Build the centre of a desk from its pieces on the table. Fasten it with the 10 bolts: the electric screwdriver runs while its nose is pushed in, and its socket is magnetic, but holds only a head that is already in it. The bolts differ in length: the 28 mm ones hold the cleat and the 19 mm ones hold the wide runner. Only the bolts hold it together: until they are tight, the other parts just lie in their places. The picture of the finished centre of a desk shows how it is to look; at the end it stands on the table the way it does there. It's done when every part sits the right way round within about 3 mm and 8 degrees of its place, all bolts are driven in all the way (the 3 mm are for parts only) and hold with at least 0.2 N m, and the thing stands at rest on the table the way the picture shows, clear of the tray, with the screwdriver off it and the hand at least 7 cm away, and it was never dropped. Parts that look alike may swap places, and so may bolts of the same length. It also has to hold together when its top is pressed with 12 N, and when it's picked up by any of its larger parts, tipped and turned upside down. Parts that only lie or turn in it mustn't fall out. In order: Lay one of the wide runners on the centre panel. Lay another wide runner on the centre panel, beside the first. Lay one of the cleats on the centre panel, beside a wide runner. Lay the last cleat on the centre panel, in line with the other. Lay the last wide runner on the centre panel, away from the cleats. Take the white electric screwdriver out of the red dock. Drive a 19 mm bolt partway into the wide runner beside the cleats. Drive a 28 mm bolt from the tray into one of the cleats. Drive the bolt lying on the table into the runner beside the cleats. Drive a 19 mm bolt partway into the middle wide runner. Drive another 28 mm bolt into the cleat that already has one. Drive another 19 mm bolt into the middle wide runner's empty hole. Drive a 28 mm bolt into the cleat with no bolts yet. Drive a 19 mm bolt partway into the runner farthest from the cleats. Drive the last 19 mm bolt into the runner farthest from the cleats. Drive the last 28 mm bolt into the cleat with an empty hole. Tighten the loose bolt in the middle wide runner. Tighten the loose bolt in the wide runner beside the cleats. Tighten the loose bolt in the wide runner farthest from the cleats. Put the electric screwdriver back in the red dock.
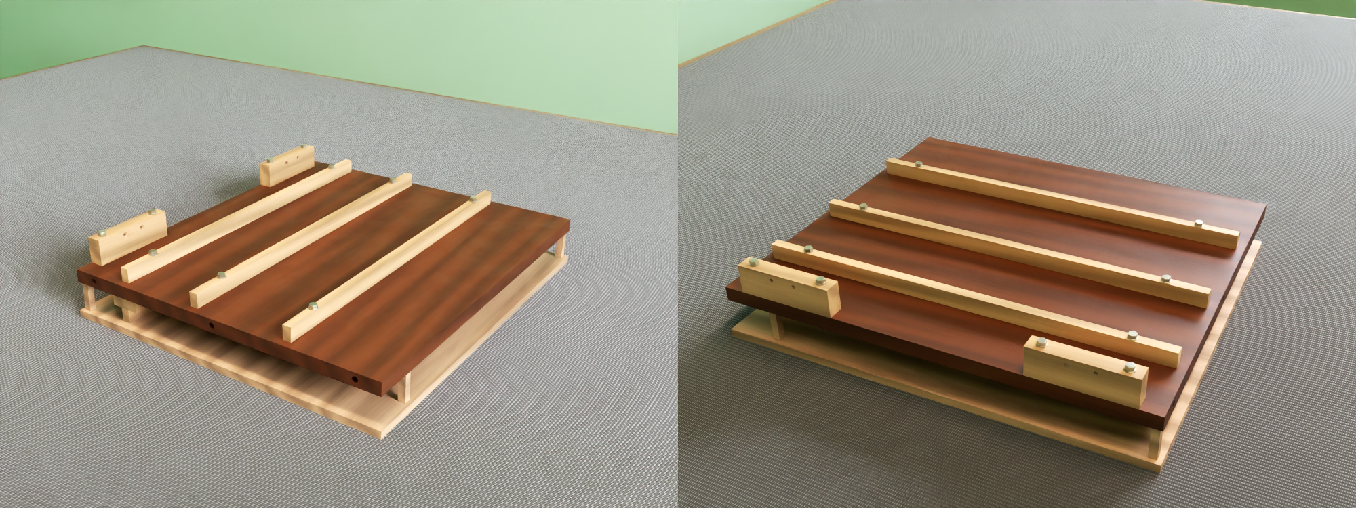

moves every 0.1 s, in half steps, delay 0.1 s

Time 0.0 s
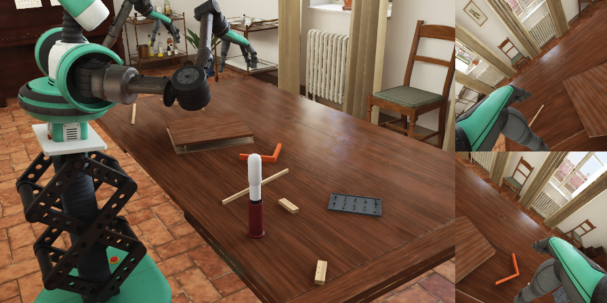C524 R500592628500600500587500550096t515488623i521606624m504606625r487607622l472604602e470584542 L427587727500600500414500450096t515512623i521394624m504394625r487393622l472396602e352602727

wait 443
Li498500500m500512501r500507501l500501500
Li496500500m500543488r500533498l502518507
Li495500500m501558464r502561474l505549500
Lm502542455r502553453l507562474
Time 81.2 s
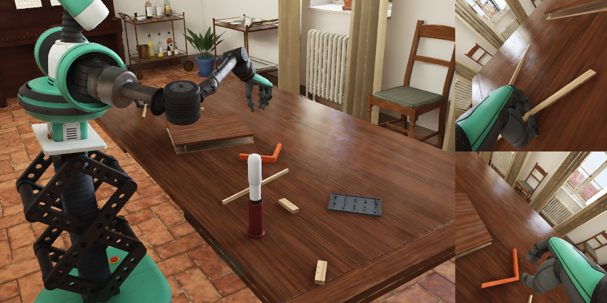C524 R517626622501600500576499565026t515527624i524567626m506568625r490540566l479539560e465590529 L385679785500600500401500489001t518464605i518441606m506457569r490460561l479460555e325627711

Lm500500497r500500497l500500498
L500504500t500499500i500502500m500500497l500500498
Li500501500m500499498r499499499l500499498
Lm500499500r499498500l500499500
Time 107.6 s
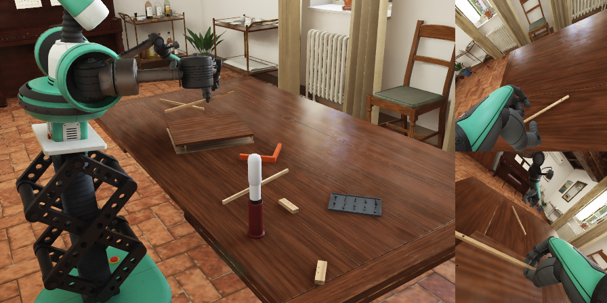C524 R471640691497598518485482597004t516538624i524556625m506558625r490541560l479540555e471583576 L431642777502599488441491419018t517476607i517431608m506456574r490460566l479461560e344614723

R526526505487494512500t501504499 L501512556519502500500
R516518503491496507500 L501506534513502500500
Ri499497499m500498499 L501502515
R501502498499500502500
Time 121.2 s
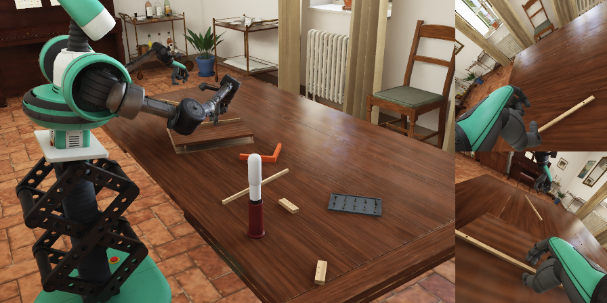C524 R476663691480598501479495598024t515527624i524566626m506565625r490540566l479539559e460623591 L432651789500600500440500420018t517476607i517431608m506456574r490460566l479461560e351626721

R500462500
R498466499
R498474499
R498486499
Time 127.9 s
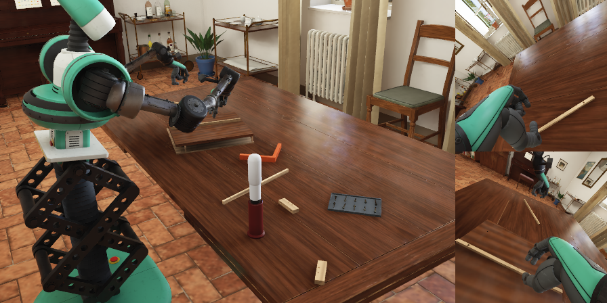C524 R476655691480598501479495598023t515528624i524566626m506565625r490540566l479539560e461620591 L432651789500600500440500420020t517477609i517428612m506457577r490460566l479461560e351626721

Lt500529508i505478506m500446537
Lt498518501i506490500m502452516
Lt497508498i505494498m502473502
hold
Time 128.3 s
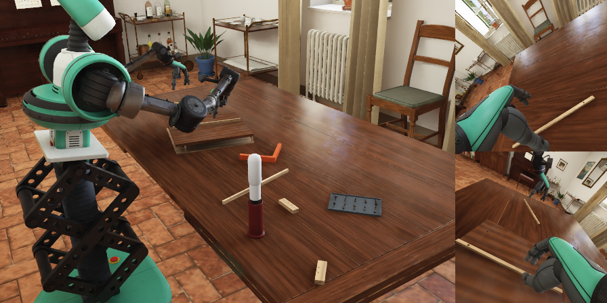C524 R476655691480598501479495598023t515528624i524566626m506565625r490540566l479539560e461620591 L432651789500600500440500420093t518510624i521399626m505405626r490460566l479461560e351626721

hold
hold
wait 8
Lt500498501i500498499m500501500
R502496494500502500500 Lt500488502i500503500m500506500
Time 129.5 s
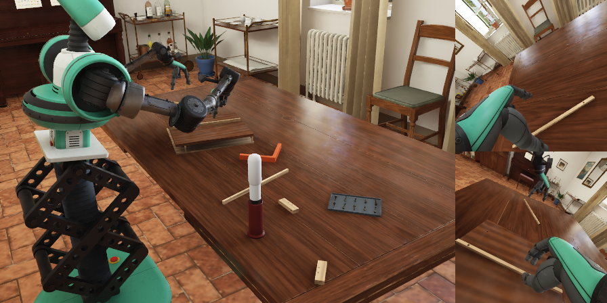C524 R476655691480598501479495598023t515528624i524566626m506565625r490540566l479539560e461620591 L432651789500600500440500420096t515512623i524399626m507394625r490460566l479461560e351626721

R507494486500506500500 L498502499t500483502i500508500m500512500
R517490470499514497500 L499504497i500506499m500512500
R528486452497522497500 L499504497t500490500i500504498m500512500
R534478440498528495500 L499504497t500491500i500506499m500512500
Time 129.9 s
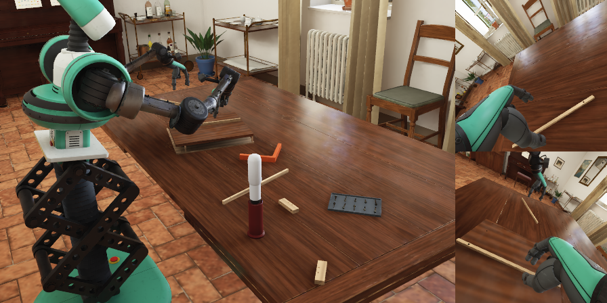C524 R477654688480598502484495599023t515528624i524566626m506565625r490540566l479539560e462621587 L431652789500600500440500420075t515496625i523408627m507405625r490460566l479461560e351626721

R537474431498534495500 L498506499t500489500i500510500m500512500
R541472426496536494500 L498508499t500490500i500511500m500512500
R544472424496536494500 L498510499t500492500i500511500m500512500
R542474424495536496500e510488425 L498508499t500491500i500511500m500512500
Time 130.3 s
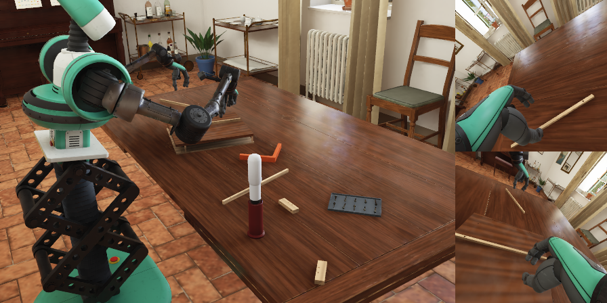C524 R486649674485599504507497600023t515528624i524566626m506565625r490540566l479539560e466623571 L431653788500600500440500420051t515485625i523418626m506420625r490460566l479461560e351627721

R541476421495536496500 L498508499t500491500i500512500m500511500
R538482416496536494500 L498506499t500496500i500506500m500506500
R536488411496536494500 L500508500t500495500i500506500m500503500
R532490410496536494500 L500512500t500494498i500504499m500503499
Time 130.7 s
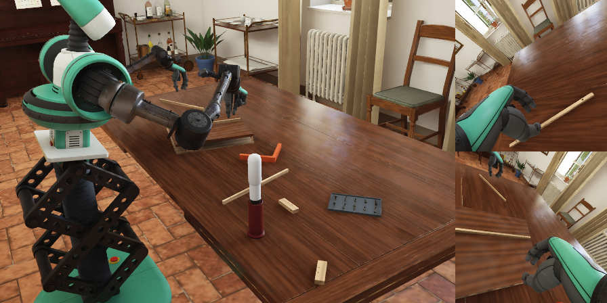C524 R494644657490599505534499594023t515528624i524566626m506565625r490540566l479539560e467621555 L431655788500600499440500420028t515475625i523431626m506433626r490460566l479461560e350627720

R530490409494536494500 L498522499t501485496i500508498m500507498r500500498l500500498
R528490408494536494500 L496534501t500499500i500501500m499500500r500500501l501500500
R528488410495534496500 L496544501t500504501m500498501r500500501l500500501
R526490416495532496500 L496546501l500500501
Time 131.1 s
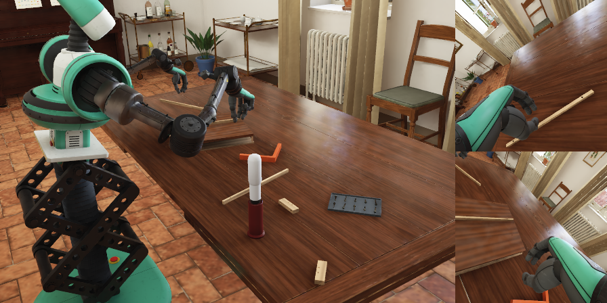C524 R501642638496600504558499582023t515528624i524566626m506565625r490540566l479539560e464618539 L431659789500600500440500420013t516465623i523437625m506438624r490460565l479461559e350629719

R523492423495530496500 L496542501
R516494442497524497500 L496532499m500499500
R512496462499516497500 L498522499
R505500480 L500510500
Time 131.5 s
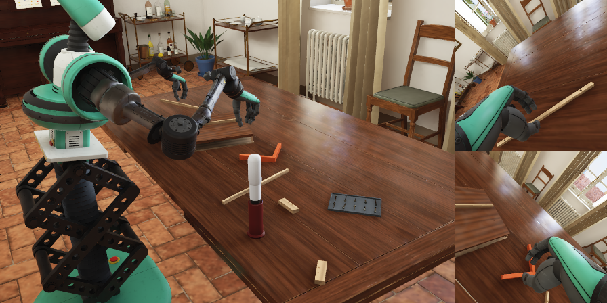C524 R506640622499600502574499568023t515528624i524566626m506565625r490540566l479539560e460614527 L430668788500600499440500420022t515471624i523435625m506435625r490460566l479461560e349631718

R503500492498502499500 L500502500
R500500500
hold
hold
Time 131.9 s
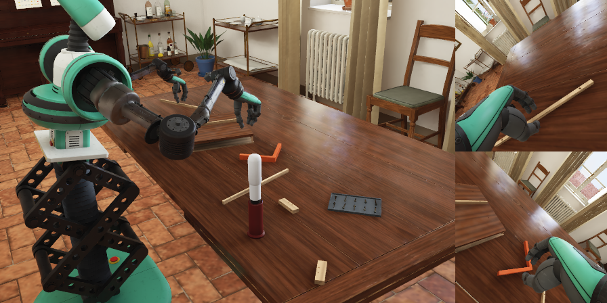C524 R507640619500600501576499565023t515528624i524566626m506565625r490540566l479539560e459613525 L430670788500600500440500420022t515472624i523435625m506434625r490460566l479461560e349632717

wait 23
L500502500
L502506501
L502508501
L502508501
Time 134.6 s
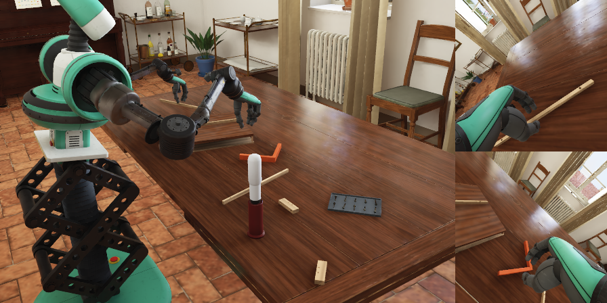C524 R507640619500600501576499565023t515528624i524566626m506565625r490540566l479539560e460613525 L430670789500600500440500420022t515472624i523435625m506434625r490460566l479461560e349632717

L501510498
L501510498
L500510500
L500512500
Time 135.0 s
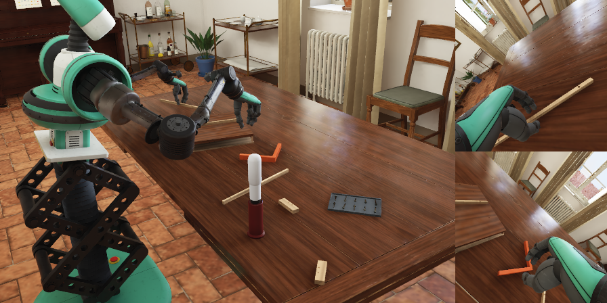C524 R507640619500600501576499565023t515528624i524566626m506565625r490540566l479539560e460613525 L430672788500600500440500420022t515472624i523435625m506434625r490460566l479461560e349632717

L500512500
L500510500
L500500500
hold
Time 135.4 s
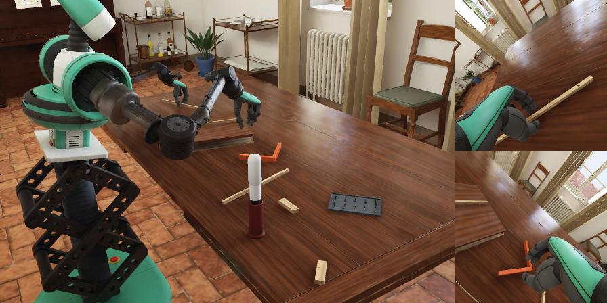C524 R507640619500600501576499565023t515528624i524566626m506565625r490540566l479539560e460613525 L430674788500600500440500420022t515472624i523435625m506435625r490460566l479461560e350633717

hold
Li501499500
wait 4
L500498500
Lt500498500i500502500m500502500
Lt500495500i500505500m500505500
Lm500505500
Lt500496500i499505500m500505500
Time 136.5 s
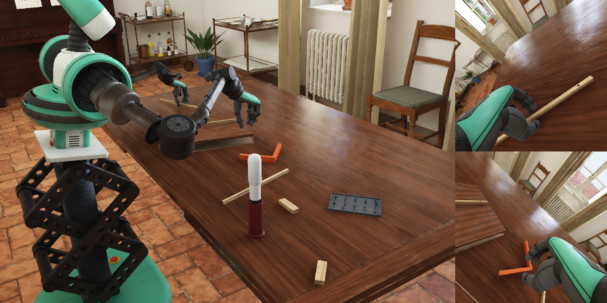C524 R507640619500600501576499565023t515528624i524566626m506565625r490540566l479539560e460613525 L430674788500600500440500420018t515470624i524437625m506437625r490460566l479461560e350633717

L500498500t500496500i499505500m500505500
Li500505500m500505500
Lt499496500i500505500m500505500
Lt499496500i500505500m500505500
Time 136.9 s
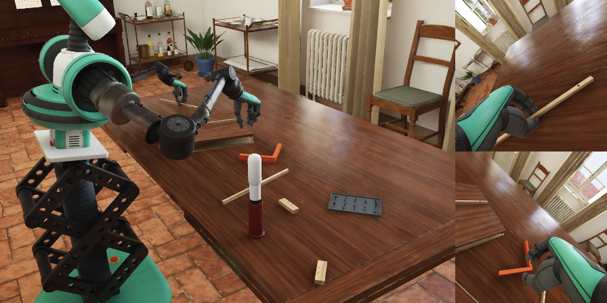C524 R507640619500600501576499565023t515528624i524566626m506565625r490540566l479539560e460613525 L430674789500600500440500420007t516465624i524443626m506443626r490460566l479461560e350633717

Lt499500500i500503500m500501500
Lt501496498i499502498m500502498r500500499l500500499
Lt501495498i499502499r500500497l500500497
Lt501493498i500503499m500504499
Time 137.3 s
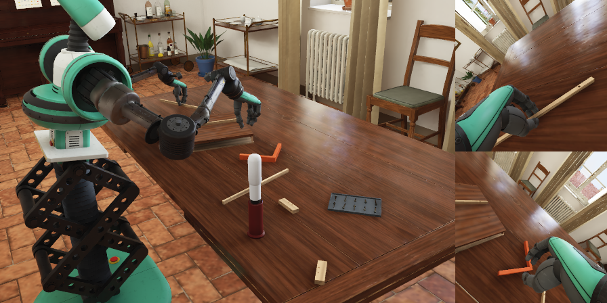C524 R507640619500600501576499565023t515528624i524566626m506565625r490540566l479539560e460613525 L430674789500600500440500420004t515465625i524446626m506445626r490460566l479461560e350633717

Lr500500497l501500497
Li499504499r500500497l501499498
Lr500499498
Li499503499l500499499
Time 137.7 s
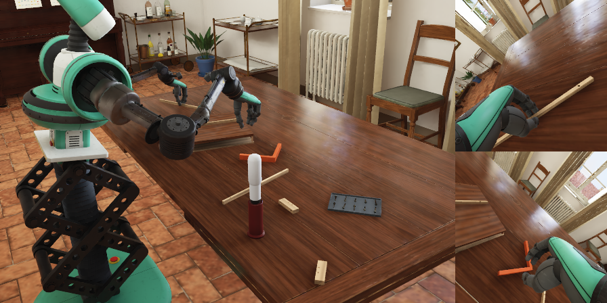C524 R507640619500600501576499565023t515528624i524566626m506565625r490540566l479539560e460613525 L430674789500600500440500420003t515464624i524446626m507446626r490459561l479460555e350633717

hold
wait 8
Lt501494499r500500499
hold
hold
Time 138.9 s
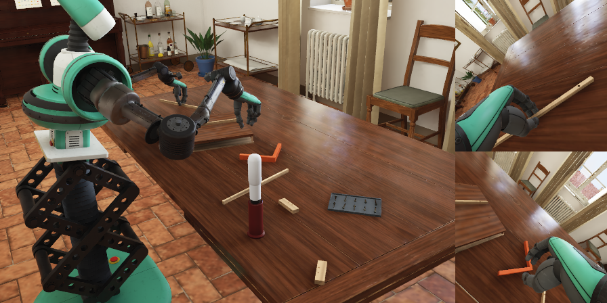C524 R507640619500600501576499565023t515528624i524566626m506565625r490540566l479539560e460613525 L430674789500600500440500420003t515464625i524446626m507446626r490459561l479460555e350633717

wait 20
Lm499503498
Li500502499
hold
hold
hold
Lm500503499
L500496500
L498488499
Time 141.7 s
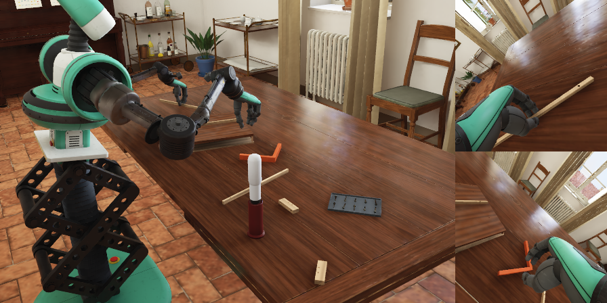C524 R507640619500600501576499565023t515528624i524566626m506565625r490540566l479539560e460613525 L430674788500600500440500420004t515464625i524446626m506446626r490459560l479460555e350633717

L498476499i499503499
L497464501500498500500
L495456502500492500500
L492456506499484502500
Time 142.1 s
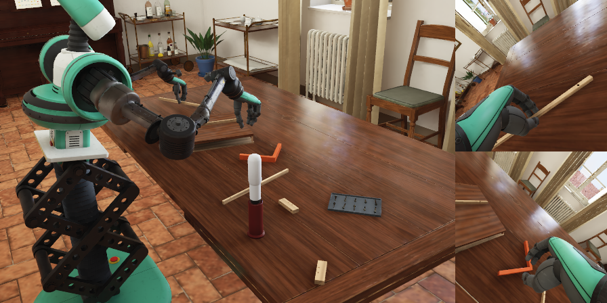C524 R507640619500600501576499565023t515528624i524566626m506565625r490540566l479539560e460613525 L430670789500600500441500419004t516464625i524445626m506446626r490459560l479460555e349632717

L487462508499478502500
L481470510501470504500
L476478513501466504500
L474482514499464504500
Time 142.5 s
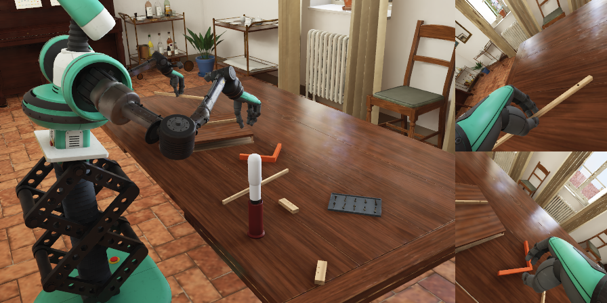C524 R507640619500600501576499565023t515528624i524566626m506565625r490540566l479539560e460613525 L427662790499600500454499411004t516464625i524445626m506446626r490459560l479460555e350630719

L474484514499464504500
L473484511499464504500
L472488513499464504500
L468492518501462503500
